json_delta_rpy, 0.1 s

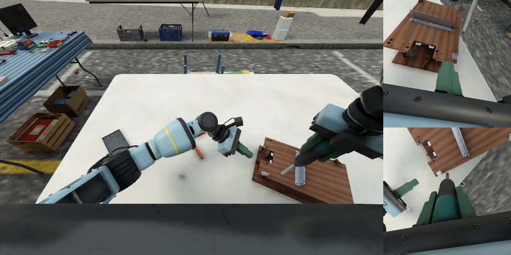R 325 -315 296, 3 0 -100, -65 -76 -2, 32. L 399 -217 138, -36 -81 -47, -91 41 0, 0. Base. Camera 156 0 609, 62 0 -78, 0 -100 0

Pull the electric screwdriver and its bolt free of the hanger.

{"right": {"position": {"x": -9.5, "y": -13.8, "z": -2.4}, "rotation": {"roll": -0.3, "pitch": 0.1, "yaw": -6.7}, "grip": 0.00}, "left": {"position": {"x": 0.5, "y": 1.2, "z": -0.3}}}
